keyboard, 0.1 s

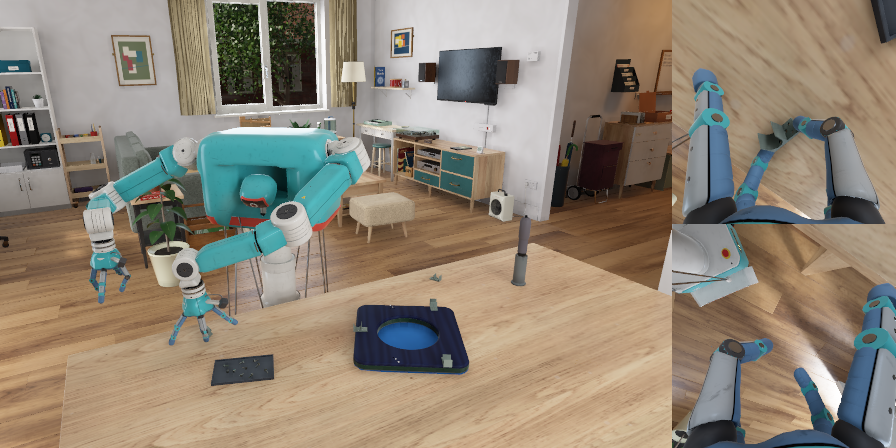R -672 604 1228, 0 100 0, -99 0 -16, 37, tips 0 -25 123, 96 0 109, 0 26 123, -94 0 111. L -376 686 1110, 9 100 4, 42 0 -91, 33, tips 0 22 124, 87 0 116, 0 -24 123, -87 0 116. Base. Camera 703, -1 32 95, 100 2 0

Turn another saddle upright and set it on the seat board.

L> a1 f1 x17 ring 1 0 1
